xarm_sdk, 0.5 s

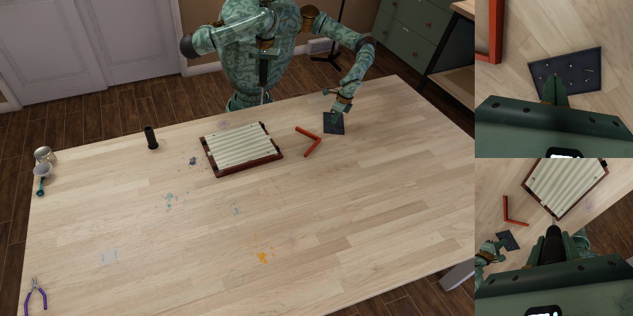R 469 -134 325, 0 0 -100, -50 -86 0, 33. L 546 205 40, -5 -12 -99, -58 81 -7, 2. Base. Camera 1466 -570 1030, -64 20 -74, 32 95 -1
right.set_servo_cartesian([468.6, -134.0, 324.9, -179.9, 0.1, -30.2])
right.set_gripper_position(254)
left.set_servo_cartesian([546.5, 204.5, 40.0, -176.0, -6.1, -144.7])
left.set_gripper_position(14)
base.move(0.0, 0.0, 0.0)

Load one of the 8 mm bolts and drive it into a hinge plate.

right.set_servo_cartesian([468.6, -133.8, 325.6, -180.0, 0.1, -30.2])
right.set_gripper_position(0)
left.set_servo_cartesian([536.0, 140.0, 68.6, -163.3, -36.8, -131.4])
left.set_gripper_position(0)
base.move(0.2, 0.1, 0.0)
